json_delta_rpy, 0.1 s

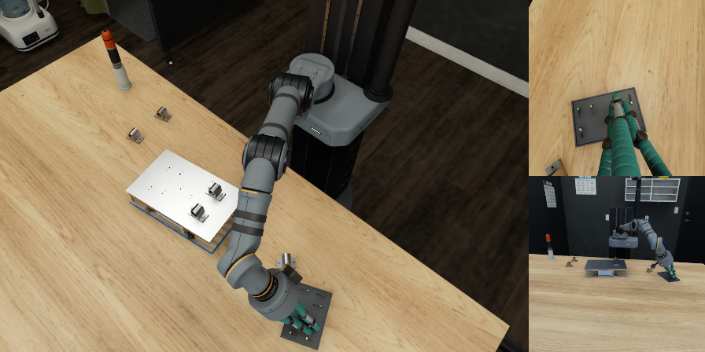R 585 434 26, -23 54 -81, 64 71 29, 12. Base. Camera 866 535 1080, -42 -38 -83, -67 74 0

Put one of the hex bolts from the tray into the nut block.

{"arm": {"position": {"x": -7.7, "y": -8.5, "z": 7.9}, "rotation": {"roll": -3.8, "pitch": -0.7, "yaw": 1.3}, "grip": 0.08}}
